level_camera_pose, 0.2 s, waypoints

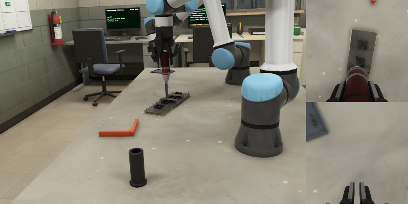R 23 370 1943, 18 94 -28, 53 -33 -78, 8. L 43 243 1331, 1 100 1, -94 0 35, 36. Camera 463, -2 31 95, 100 5 0
R506593736518594472553467422008 L511561583501600501406500535036

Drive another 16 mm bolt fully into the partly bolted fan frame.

R508596749510598483569481430009 L511560583501600501406500535027
